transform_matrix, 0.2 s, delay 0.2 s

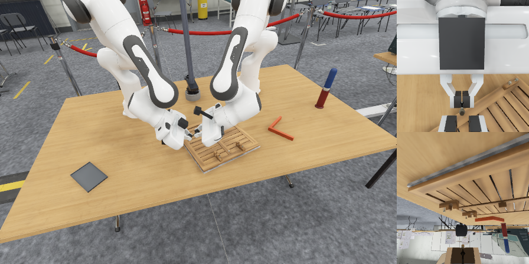R 505 -121 878, 19 71 -68, -97 25 -1, 2. L 513 -84 899, -22 -81 -54, -96 26 0, 12. Camera 1155 -205 1467, -74 14 -65, 23 97 -5
right matrix: -0.162 -0.968 0.191 0.505 -0.657 0.250 0.712 -0.121 -0.737 -0.010 -0.676 0.878; gripper: 0.002
left matrix: -0.142 -0.965 -0.222 0.513 -0.519 0.263 -0.813 -0.084 0.843 0.000 -0.538 0.899; gripper: 0.012

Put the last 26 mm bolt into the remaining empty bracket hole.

right matrix: -0.161 -0.968 0.191 0.505 -0.657 0.250 0.711 -0.121 -0.736 -0.011 -0.676 0.878; gripper: 0.000
left matrix: -0.144 -0.967 -0.210 0.513 -0.517 0.255 -0.817 -0.087 0.843 -0.009 -0.537 0.896
